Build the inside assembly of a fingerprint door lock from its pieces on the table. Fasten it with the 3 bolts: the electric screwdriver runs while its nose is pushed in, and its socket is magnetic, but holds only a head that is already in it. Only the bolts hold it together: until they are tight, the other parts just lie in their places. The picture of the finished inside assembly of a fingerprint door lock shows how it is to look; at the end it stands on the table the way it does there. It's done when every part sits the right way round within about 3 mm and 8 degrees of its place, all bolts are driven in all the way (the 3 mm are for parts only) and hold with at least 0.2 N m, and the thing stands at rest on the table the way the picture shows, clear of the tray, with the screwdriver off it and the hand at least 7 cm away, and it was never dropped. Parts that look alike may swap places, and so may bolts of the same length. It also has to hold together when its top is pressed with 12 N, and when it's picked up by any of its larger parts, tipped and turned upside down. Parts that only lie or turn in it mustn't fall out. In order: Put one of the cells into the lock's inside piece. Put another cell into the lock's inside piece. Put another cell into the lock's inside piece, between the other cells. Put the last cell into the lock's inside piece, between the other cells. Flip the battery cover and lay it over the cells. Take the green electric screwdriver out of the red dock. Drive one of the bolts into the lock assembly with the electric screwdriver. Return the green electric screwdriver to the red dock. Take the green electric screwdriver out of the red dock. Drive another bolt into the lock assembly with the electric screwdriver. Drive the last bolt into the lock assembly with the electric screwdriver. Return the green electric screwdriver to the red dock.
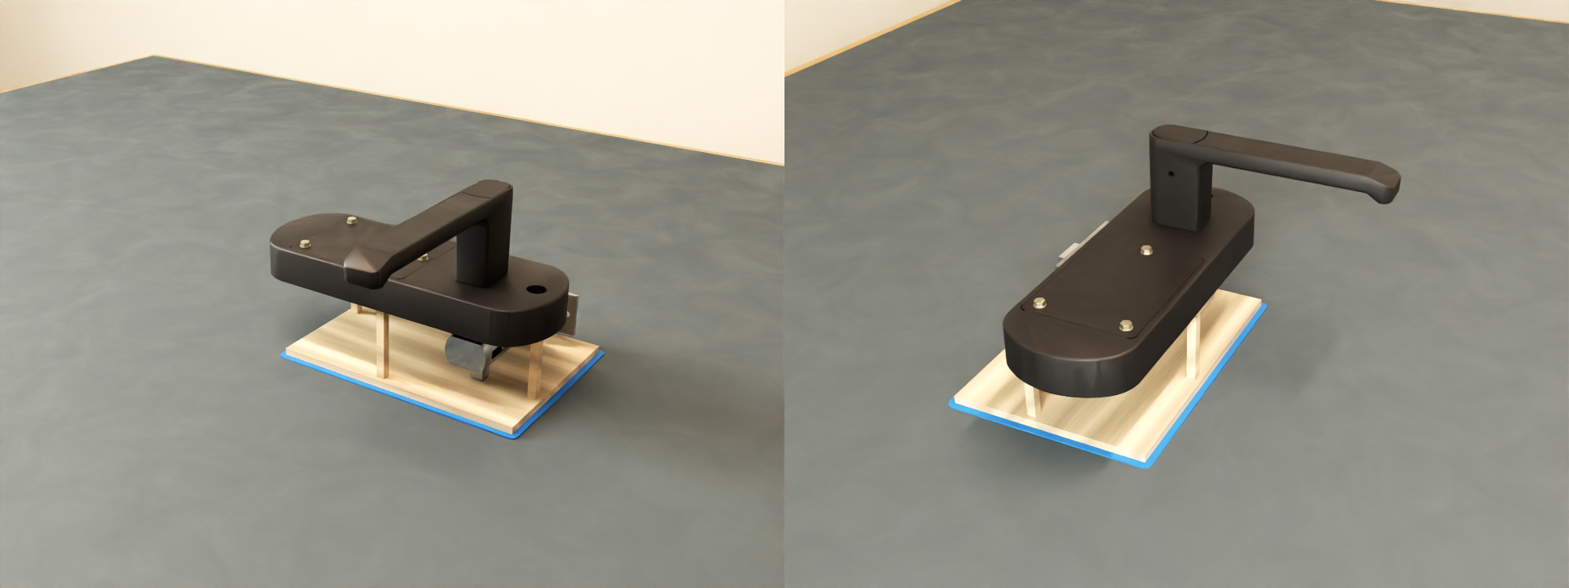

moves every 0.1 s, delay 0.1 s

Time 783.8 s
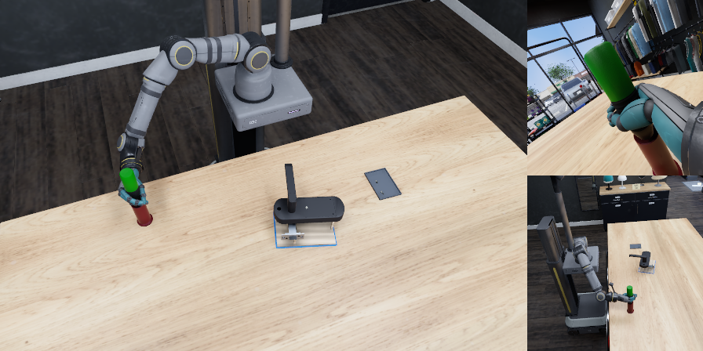C552 R418725405574521436437488423000t514541601i519548602m504534601e438670501

R500485501i499495498
R501476501
R502466501t492512494i499496499
R502459500500500501500
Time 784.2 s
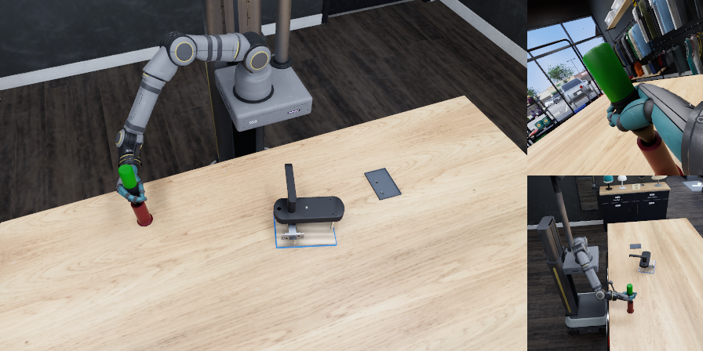C552 R418720405574520436437488423000t514541601i519548602m504534601e439668502

R503453500i500495498
R507452500500499501500
R516454500501497501500i499495498
R525459500501495502500i499496499
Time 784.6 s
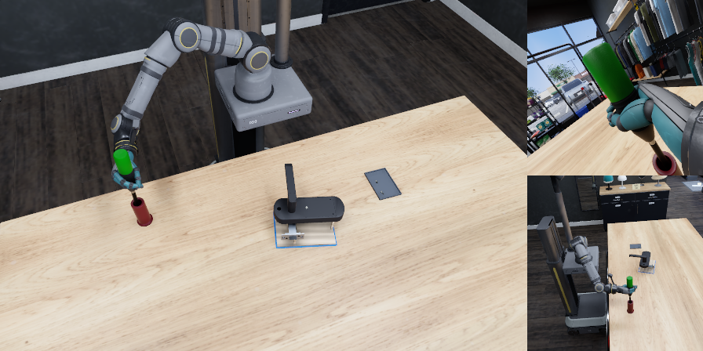C552 R420705405574520436437487423000t514541601i520548602m504534601e443658504

R538465498502492503500
R548470497502490504500
R557474497502488505500
R560478498502487505500
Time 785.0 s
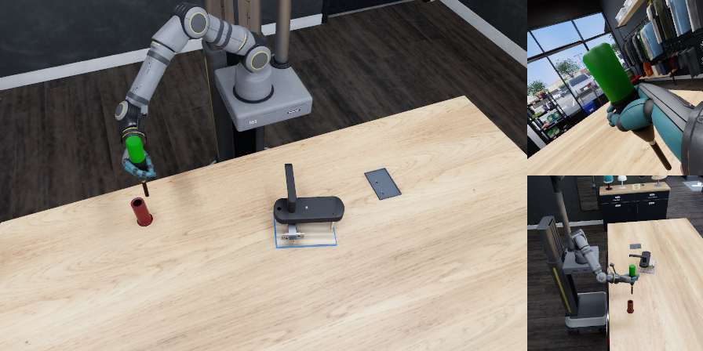C552 R433693405579524443445487418000t514541601i520549603m504534601e450648506

R562481499502486505500i499495498
R562482499502486506500
R563484499501486506500
R563486499501486507500
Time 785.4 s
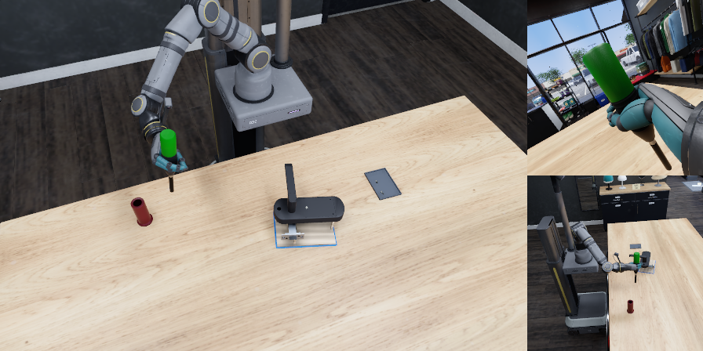C552 R454687405585530457459486410000t514541601i519548602m504534601e458640507

R563487499500486507500
R563488499500485507500
R565489500500485507500m501504503
R565490500499485507500
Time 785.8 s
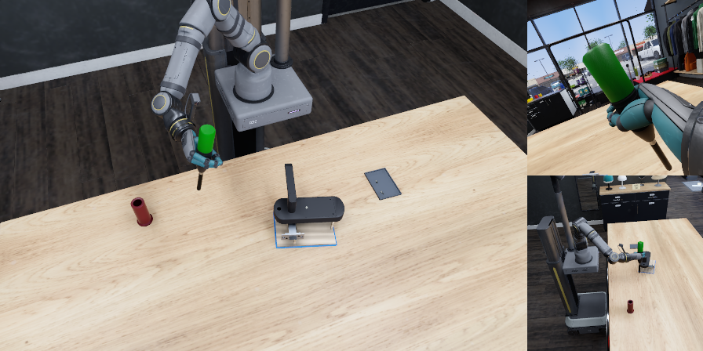C552 R477683405589537472477483404000t514541601i519548602m504534601e466636507

R565492501499485507500
R565494501498485507500
R564495502498485508500
R564496503497485508500
